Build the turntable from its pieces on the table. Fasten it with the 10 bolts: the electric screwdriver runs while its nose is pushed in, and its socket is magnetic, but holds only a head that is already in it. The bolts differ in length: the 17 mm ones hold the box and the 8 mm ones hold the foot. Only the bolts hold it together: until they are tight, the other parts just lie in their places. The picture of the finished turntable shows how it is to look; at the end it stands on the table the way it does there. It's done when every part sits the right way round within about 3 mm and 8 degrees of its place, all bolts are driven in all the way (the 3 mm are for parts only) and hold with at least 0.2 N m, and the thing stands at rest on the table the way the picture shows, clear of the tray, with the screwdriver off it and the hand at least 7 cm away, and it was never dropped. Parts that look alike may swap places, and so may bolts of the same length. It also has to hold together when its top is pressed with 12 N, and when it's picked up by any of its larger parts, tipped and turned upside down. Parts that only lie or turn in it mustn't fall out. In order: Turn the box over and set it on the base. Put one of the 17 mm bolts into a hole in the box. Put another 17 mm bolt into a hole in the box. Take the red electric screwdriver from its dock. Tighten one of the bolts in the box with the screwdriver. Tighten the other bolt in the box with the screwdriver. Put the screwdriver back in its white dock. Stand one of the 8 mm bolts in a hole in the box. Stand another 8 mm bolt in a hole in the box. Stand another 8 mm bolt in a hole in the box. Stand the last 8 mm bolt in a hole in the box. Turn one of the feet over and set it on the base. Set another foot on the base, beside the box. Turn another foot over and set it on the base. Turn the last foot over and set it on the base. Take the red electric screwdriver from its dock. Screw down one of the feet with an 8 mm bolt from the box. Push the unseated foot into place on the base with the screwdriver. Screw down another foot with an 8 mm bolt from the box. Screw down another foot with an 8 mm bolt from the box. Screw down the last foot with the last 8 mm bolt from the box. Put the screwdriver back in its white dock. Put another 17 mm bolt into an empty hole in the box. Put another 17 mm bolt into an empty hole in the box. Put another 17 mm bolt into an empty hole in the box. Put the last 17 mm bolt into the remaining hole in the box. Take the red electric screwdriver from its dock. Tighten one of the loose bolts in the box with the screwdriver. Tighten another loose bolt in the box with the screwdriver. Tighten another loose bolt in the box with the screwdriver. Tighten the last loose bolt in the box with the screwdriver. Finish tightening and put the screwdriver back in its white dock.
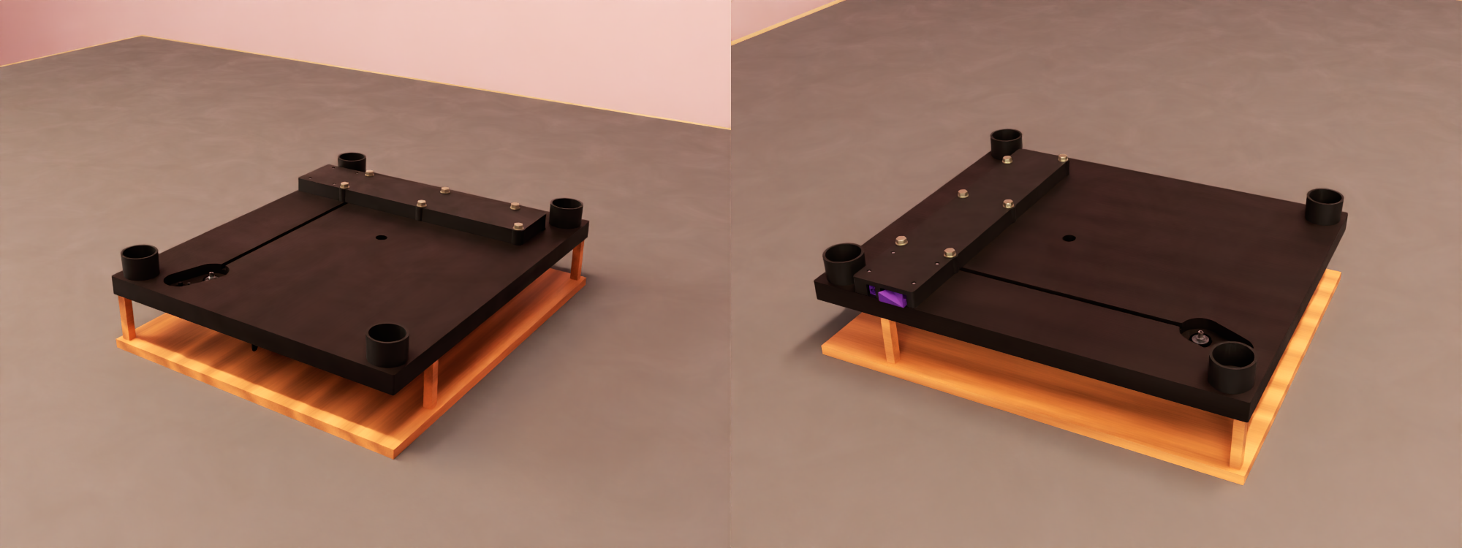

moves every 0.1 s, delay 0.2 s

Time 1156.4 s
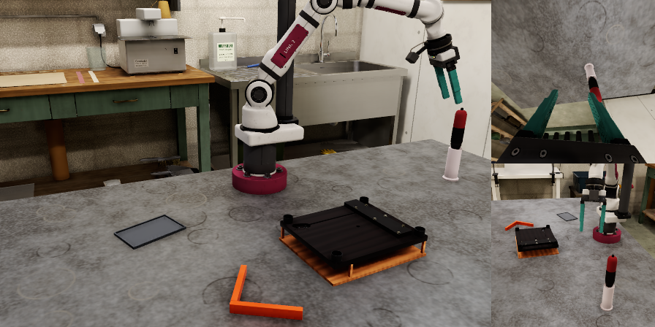C520 R648565561539592500495502600060

hold
R500500500
hold
hold
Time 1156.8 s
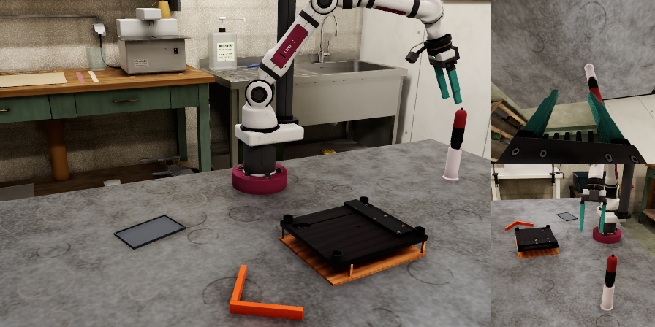C520 R648565561539592500495502600060

hold
hold
hold
hold
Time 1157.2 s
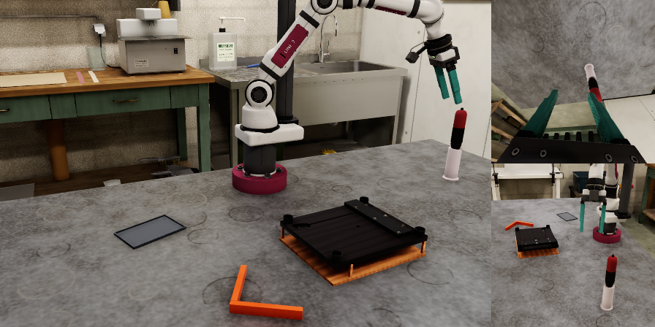C520 R648565561539592500495502600060

hold
hold
hold
hold
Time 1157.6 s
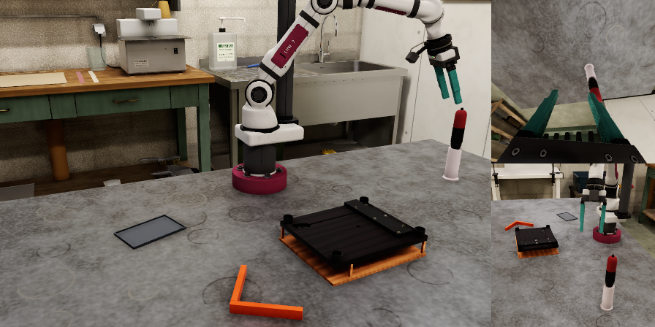C520 R648565561539592500495502600060

done
